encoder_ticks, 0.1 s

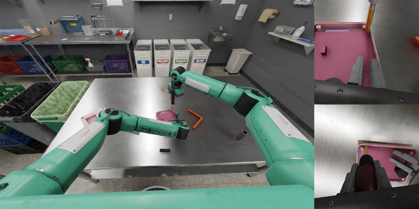R joints 77 25 -81 73 -102 89 107, 701 -142 174, 0 2 -100, -86 -50 -1, 30. L joints 65 -4 -108 80 12 -81 -74, 606 -148 55, 81 0 -59, 0 -100 0, 14. Torso joints 675. Base. Camera 137 -4 707, 70 -2 -72, -3 -100 0
2919,2336,1130,2884,886,3060,3267,30,2790,2001,823,2964,2183,1123,1206,14,675,0,0,2048

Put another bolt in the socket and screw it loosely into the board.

2921,2328,1126,2872,882,3063,3264,10,2790,2001,823,2963,2183,1123,1206,14,674,0,0,2048
